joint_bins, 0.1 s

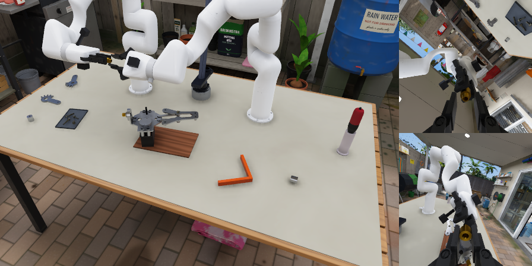R joints 0 -6 -34 138 64 111 -152, 384 -267 333, 0 100 1, 97 -1 26, 19. L joints 48 7 -2 123 124 57 -95, 384 -205 333, 0 -100 0, 71 0 -71, 30. Camera 1286 499 881, -72 -28 -64, -37 93 0

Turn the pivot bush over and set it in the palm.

128 128 128 128 128 128 128 0 128 128 128 127 128 128 128 85
